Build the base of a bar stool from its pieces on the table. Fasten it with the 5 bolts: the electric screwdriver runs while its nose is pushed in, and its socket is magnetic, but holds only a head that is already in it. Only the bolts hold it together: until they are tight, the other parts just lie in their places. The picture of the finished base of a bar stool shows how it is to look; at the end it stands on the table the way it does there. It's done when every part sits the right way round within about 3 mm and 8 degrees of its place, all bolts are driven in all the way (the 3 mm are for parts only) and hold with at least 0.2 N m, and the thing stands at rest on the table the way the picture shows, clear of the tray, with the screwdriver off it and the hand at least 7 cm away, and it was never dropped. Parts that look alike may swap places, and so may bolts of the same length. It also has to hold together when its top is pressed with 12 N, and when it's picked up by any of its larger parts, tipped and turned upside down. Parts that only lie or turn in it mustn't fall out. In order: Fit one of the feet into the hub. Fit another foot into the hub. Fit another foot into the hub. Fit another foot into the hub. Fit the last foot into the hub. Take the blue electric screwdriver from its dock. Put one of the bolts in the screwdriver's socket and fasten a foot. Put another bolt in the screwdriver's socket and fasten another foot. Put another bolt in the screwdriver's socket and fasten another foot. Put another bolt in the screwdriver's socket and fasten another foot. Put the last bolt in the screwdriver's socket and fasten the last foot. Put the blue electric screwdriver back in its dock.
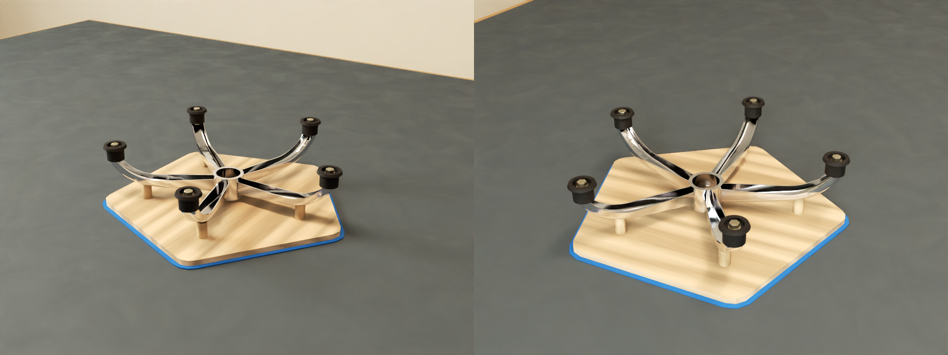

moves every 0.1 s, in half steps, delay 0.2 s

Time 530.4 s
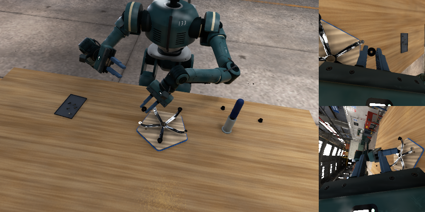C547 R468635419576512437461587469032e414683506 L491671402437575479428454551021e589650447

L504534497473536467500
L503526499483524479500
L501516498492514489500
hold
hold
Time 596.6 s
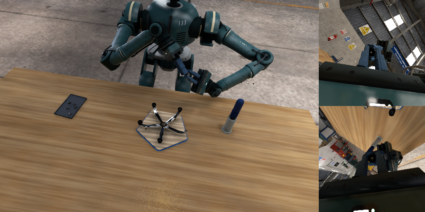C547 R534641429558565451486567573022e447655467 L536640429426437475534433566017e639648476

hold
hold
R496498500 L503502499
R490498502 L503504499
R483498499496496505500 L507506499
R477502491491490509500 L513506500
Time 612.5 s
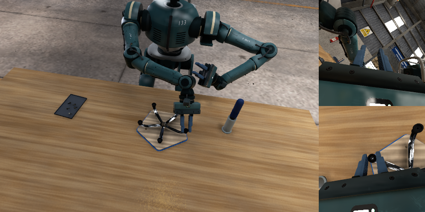C547 R538688386504579439400500494026e475647464 L547643445427438471531433567032e648646490

L500500500500498500500
R500496500 L501496498500494500500
R500490500 L502492496501490498528
R498480499501502498500 L502484486502482496500
R496470500503502499477 L504482473505474494500
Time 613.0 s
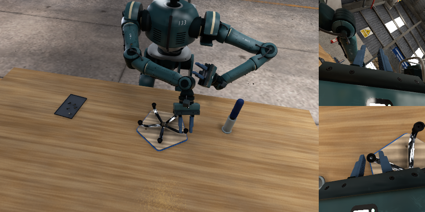C547 R538689386504579439400500494036e475648464 L547643444428438470530433568032e648646491

R484460506505504498500 L506486461506468492500
R471454510506506496500 L508492451507464490500
R448462515510508494500 L509496444510462489500
R428474521512510493500 L509500444510462487500
R414486523512512493500 L508502442509464486500
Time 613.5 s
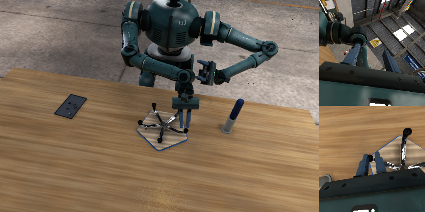C547 R535680387504581441400502497013e471643463 L548639436434444449507428569060e649644492

R406494526512512493500 L507502439510464485500e487498472
R400504528513512495500 L508502437512464484500
R396508528513512495500 L510500436512464484500
R395508525514514493500 L513502440513464482500
R395510525514514493500 L511504443514466480500
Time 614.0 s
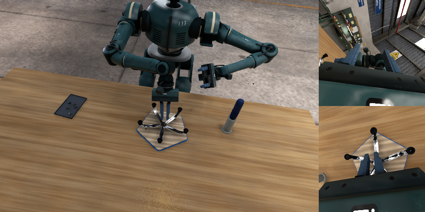C547 R511676394504587450401509508013e449645464 L550639419449458424474424559060e647644487

R396510528515512496500 L511508443516466481500
R402508529515512496500 L511510443516468481500
R404510530513514495500 L518510444517468479500e473482463
R404512530512514497500 L523510447517470477500
R407512529512514497500 L528514456519472478500
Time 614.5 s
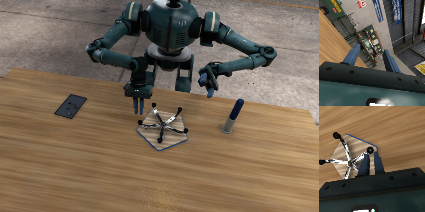C547 R483678401503592461403512521013e428647472 L553641403470477407445425536060e641643477

R406514530512514497500 L534518465521470479500
R406508526512512497500 L538520485521472479500
R403508522514512498500 L543524503521474479500
R403508522514514498500 L541526522522476477500
R404506525512514497500 L537526533524476478500
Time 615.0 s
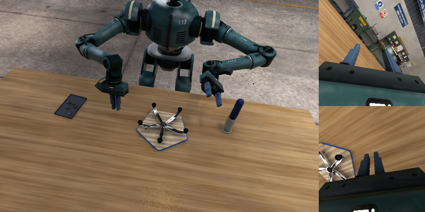C547 R456681410502596472407512535013e412647484 L562645393495499400424436505060e636639470

R399504527512514497500 L534526541526476479500
R395504525512514499500 L532526544526476479500e492486489
R399504527512514499500e474498532 L534526545527478480500
R404506530513514500500 L533524542527478480500e492490489
R407512529513514500500e484500524 L535528539530480479500
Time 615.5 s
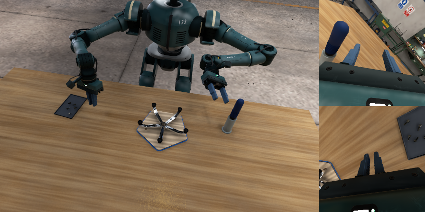C547 R428682417502599483413510549013e403646495 L572652402519520404414456474060e635636469

R408520525511514501500 L536528531529480481500e493490492
R421538522513514502500e492508512 L540534514531480482500
R435542516511512501500 L540530499530482483500e494494495
R457550511509510500500e502518501 L536528486527486486500
R478544505506508501500 L527518480518490491500e494492495
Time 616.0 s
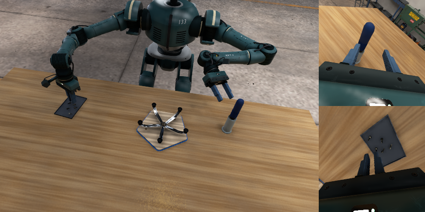C547 R403687424501600495420504561013e399645501 L582660410542539418415484449060e633635467

R492536503504504502500e503518499 L518514482512494494500
R497516501 L508506488505498498500e497494496
R499510502 L503504495503500499500
hold
hold
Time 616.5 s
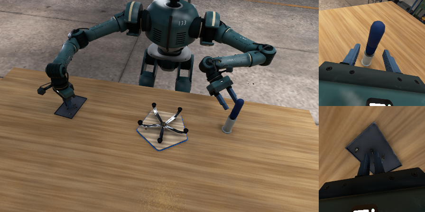C547 R397698426500600500424500565013e399649501 L589665407552547429419500441060e632635467

hold
hold
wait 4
L500502500500500500486
L504506495
L509510486
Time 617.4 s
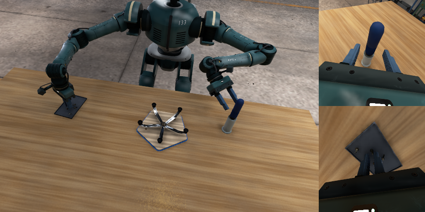C547 R397698426500600500424500565013e399648501 L589665406552547429419500441060e632634466

L516516476
L522520468
L526520468
L524518474
L518514482
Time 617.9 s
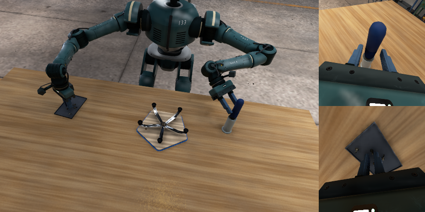C547 R397698426500600500424500565013e399648501 L592668401552547429419500441046e633635467

L510508487
hold
L501500498
L500500500500500500460
L500500500500500500460
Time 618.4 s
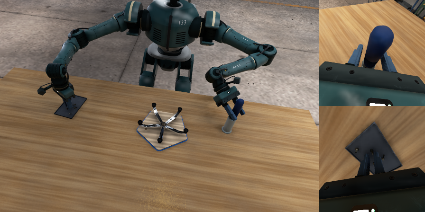C547 R397698426500600500424500565013e399648501 L596672397552547429419500441046e634636469

L500500500500500500460
L500498500500500500466
L500500500
hold
hold
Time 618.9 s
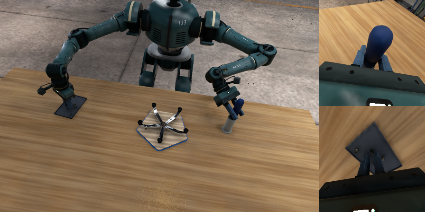C547 R397698426500600500424500565013e399648501 L596672396552547429419500441031e634636469

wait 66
R499500502500502500500
R500504504
R500508504500502500500
R501510503
R502510501
R500510500
R499508502
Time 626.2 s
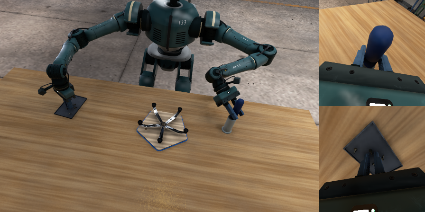C547 R397699426500600500425500566013e399649502 L596672396552547429419500441031e634636469

R499506502
R500506500
R500506500
R502506501
R500500500
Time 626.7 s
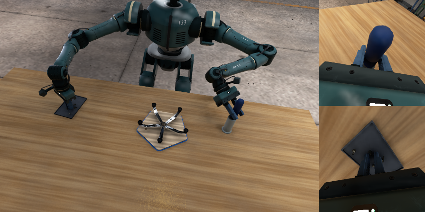C547 R397702427500600500425500566013e399650502 L596672396552547429419500441031e634636469

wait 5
R502500501500500500488
hold
R500498500
hold
hold
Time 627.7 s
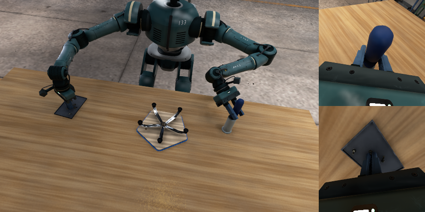C547 R397702427500600500425500566004e399650502 L596672396552547429419500441031e634636469

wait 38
R500498500 L500498500
R500492500 L500492500
R500482500496496498500 L500482500
R503470499491486496500 L500464500
R505462498486478493500 L500448500
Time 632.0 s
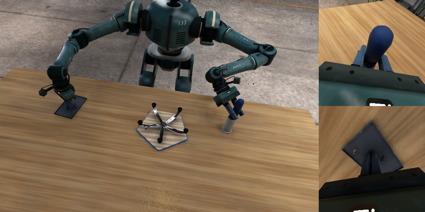C547 R397701427500600500425500566003e399649502 L596671396552547429419500441031e634636469

R512460499480470491500 L502438501
R521462499475464488500 L502432501
R530472497471460486500 L498428499
R539480497469460485500 L491428500500504500500
R544486496469460485500 L477430502500508500500
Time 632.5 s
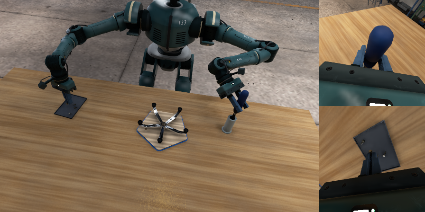C547 R400691426509598485412515546003e395647509 L596657396552547429419500441031e635631469

R546490497468462487500 L462438506498512499500
R551494495464464487500 L436452509498518499500e479474483
R553496496464466487500 L415468511500522500500
R555496497464468487500 L396480508500524500500
R556496498462470486500 L387490508500524500500
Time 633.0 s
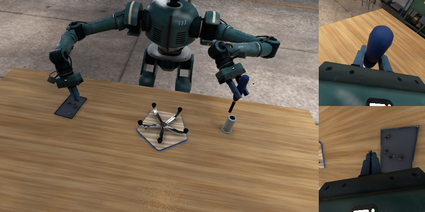C547 R412687425530588463406534503003e391648520 L588640398545547424414500449031e632625467

R556498498460472486500 L386496512500524500500
R556496498460476487500 L389496514499524502500
R560496495458478486500 L390494512499524502500
R561496493457482488500 L393496511500524500500e435484469
R562498496455486487500 L391500510500524500500
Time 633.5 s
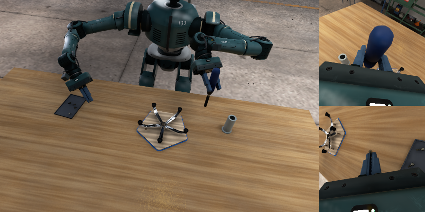C547 R428686424552566446415538464003e390651529 L557637401526547416405500470031e617622456

R565496498455490487500 L392502513500524500500
R570496493456496490500 L389504514500524500500
R572494492458502491500 L387500515500524500500
R569494495461508493500 L388496513500524500500
R569496495464512496500 L387494515500524500500
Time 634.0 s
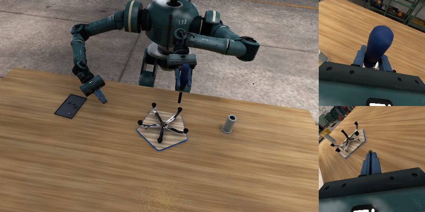C547 R446685423565533431424526441003e392659533 L527637404507547412400500492031e598619449

R570496493470516499500 L390498516499524502500
R569494491474520499500 L393502515499526502500
R567492490478522500500 L391506515500526500500
R559488488481524502500 L399510512500524500500
R545486484487524505500 L418514510500520500500
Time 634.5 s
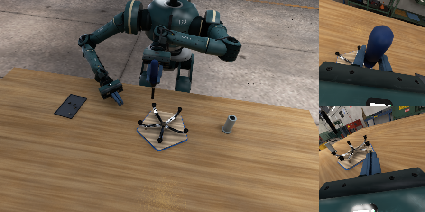C547 R465684421555507417417510445003e399674532 L496638408487547413401500515031e577619446

R533488482492520507500 L441518507500516500500
R520490485496514505500 L464518505499512502500
R510492489499508502500 L482514500499508502500
hold
R501498498 L500500500
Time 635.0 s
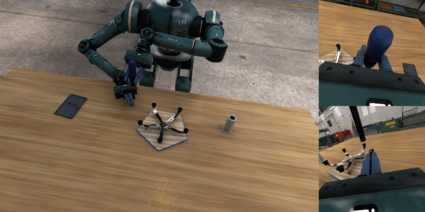C547 R476681417538499408407501462003e402674519 L476642411472547416405500532031e565621447

hold
hold
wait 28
R501498503497500501500
R502492505
R502488505496500498500
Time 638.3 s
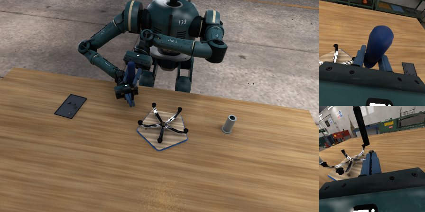C547 R477680416537499407407500463003e402674518 L475643411471547417406500533031e565622447

R500486504
R501486503
R502486501
R502490501
R499494502
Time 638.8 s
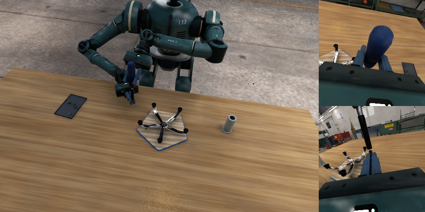C547 R477677417537497407407500463003e402673519 L475643411471547417406500533031e565622447

hold
R501496498
R504498495
R505498494500498500500 L499500502500504500500
R504496495504492502500 L496500503500510500500
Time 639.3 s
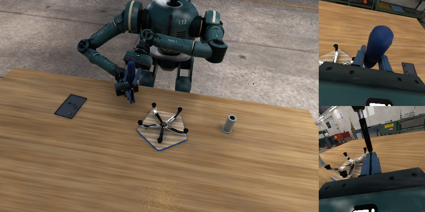C547 R477676417537497407407500463003e401672518 L475643411471547417406500533031e565622447

R502496501509484504500 L496502505500516500500
R501496503514476509500 L493502506502524501500
R500496504519470511500 L493502506502532501500
R502496505519468511500 L493502506504536502500
R500496504516466512500 L490500506502538501500
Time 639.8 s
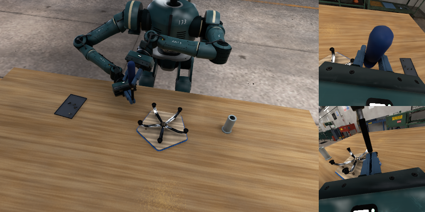C547 R478676417550507413413500450003e398665517 L474643412459546422412501547031e570623446

R501496503511466510500 L490502506502538501500
R499494502506466505500 L492500507501538503500
R500498500502468501500 L495500506502536501500
R502498501500470500500 L495500506502532501500
R500498500500480500500 L496500505502522501500
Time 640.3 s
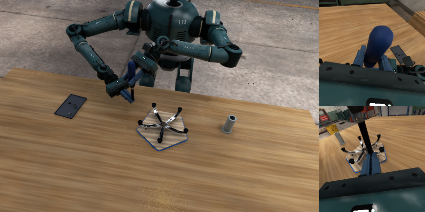C547 R477676417571521433431500427003e394647512 L472643413435547440432500573031e582626445

R500496500498498499500 L499500502500504500500
R500498500498508499500 L500500500500492500500
R500498500
R500498500500502500500
hold
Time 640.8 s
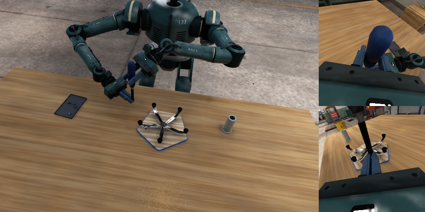C547 R477675418579521442440500420003e394647511 L472643414428547449442500582031e585626446

hold
hold
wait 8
R501498498500500500514
R501498498500500500510
hold
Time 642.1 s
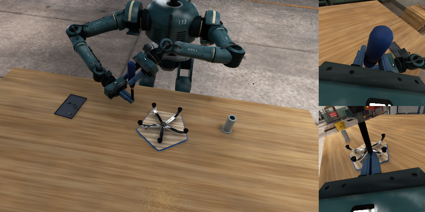C547 R477675418578522441440500420004e394647511 L472643414429547448441500581031e585626446

hold
hold
L500494500
L500492500
L500486500
L500480500
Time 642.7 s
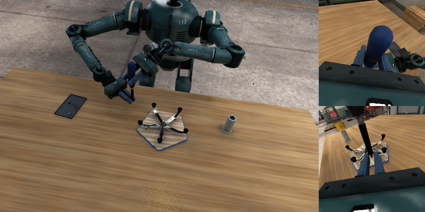C547 R477675417578522441440500420013e394647511 L472643414428547448441500581031e585626446

L503476495500498500500
L508474488500496500500
L520478472500492500500
L535484455500486500500
L548496436500480500500
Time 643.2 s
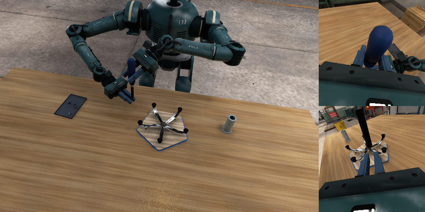C547 R477675417578522441440500420013e394647511 L472638412429547447440500580031e585623446

L558508424499478502500
L564514417500478500500
L564514417500476500500
L561516418500476500500
L558522419500476500500
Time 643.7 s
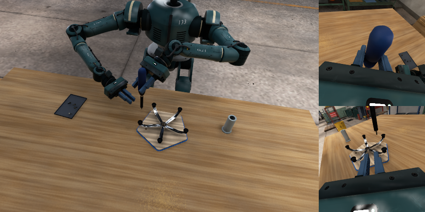C547 R477675417578522441440500420013e394647511 L486638394439547436427499568031e591624447

L557528423500476500500
L552536434500478500500
L544540450498480499500
L532540466498484499500
L518528482500490500500
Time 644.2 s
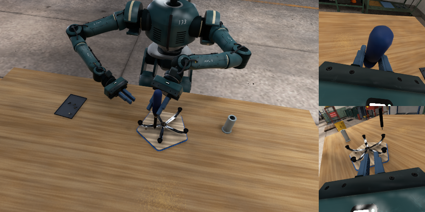C547 R477675417578522441440500420013e394647511 L501645372455547424413499550031e593628447

L507518494
L502506501
hold
L500500500
hold
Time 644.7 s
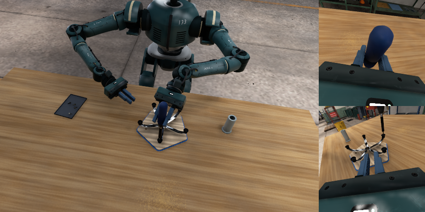C547 R477675417578522441440500420013e394647511 L506652367462547420410500543031e593632446

hold
L499498502
hold
hold
hold
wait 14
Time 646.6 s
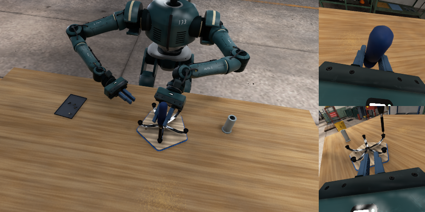C547 R477675417578522441440500420013e394647511 L506653367462547420410500543031e593632446

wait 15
L500500500
L500502500
L502504501
L502506501
L502506501
L502504501
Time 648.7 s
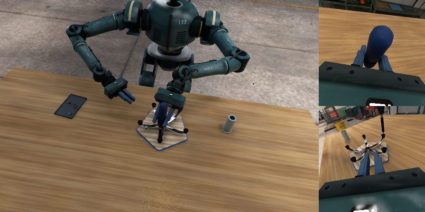C547 R477675417578522441440500420013e394647511 L506653367462547420410500543031e593632446

L502504501
L502504501
hold
L500500500
hold
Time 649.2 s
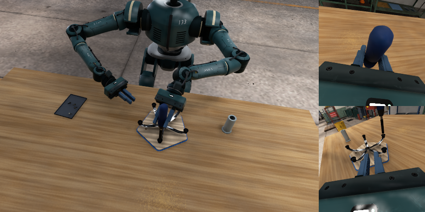C547 R477675417578522441440500420013e394647511 L507655367462547420410500543031e594633447

hold
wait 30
L500504500
L500510500
L500512500
L500512500
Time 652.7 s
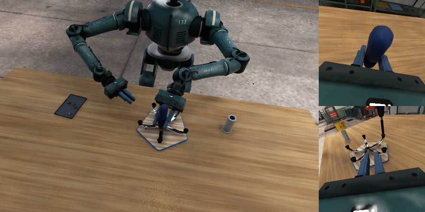C547 R477675417578522441440500420013e394647511 L507656367462547420410500543031e594633447

L500516500
L501516498
L501516498
L499516497
L499516497
